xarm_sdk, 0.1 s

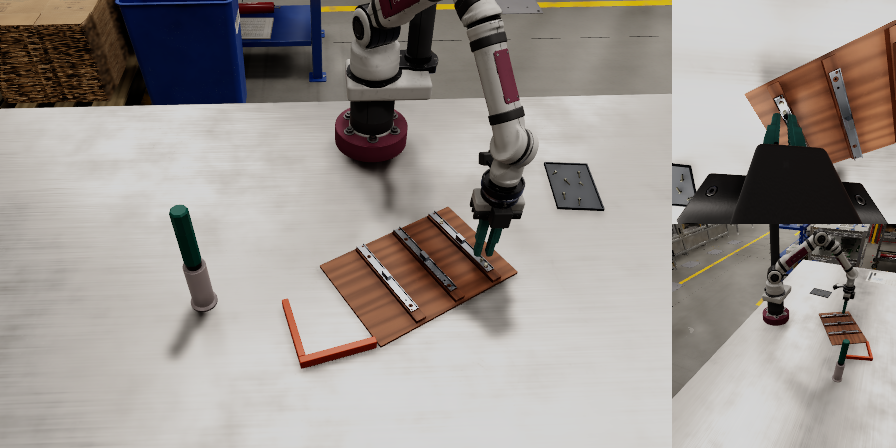R 395 179 804, -1 -1 -100, -2 -100 1, 10. Camera 1082 -115 1591, -70 2 -72, 3 100 0
arm.set_servo_cartesian([395.2, 178.8, 804.2, 179.7, 0.3, -1.2])
arm.set_gripper_position(108)

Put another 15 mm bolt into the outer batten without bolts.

arm.set_servo_cartesian([389.0, 203.5, 826.4, 180.5, 1.0, -2.7])
arm.set_gripper_position(225)
